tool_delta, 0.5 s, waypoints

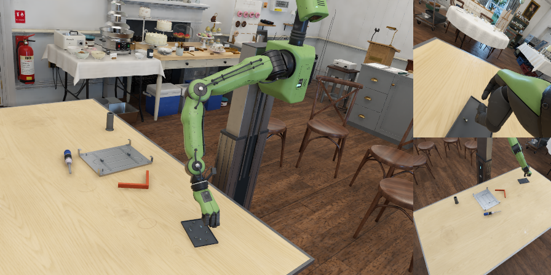R 138 836 1108, 10 99 3, 49 -3 -87, 3, tips 17 34 106, 18 60 108, 6 43 74, -10 40 66. Base. Camera 1657, 6 40 91, 99 -15 0

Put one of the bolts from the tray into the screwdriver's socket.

R474467506501502506501t500500500i500500499m500500500r500500500 B508500507
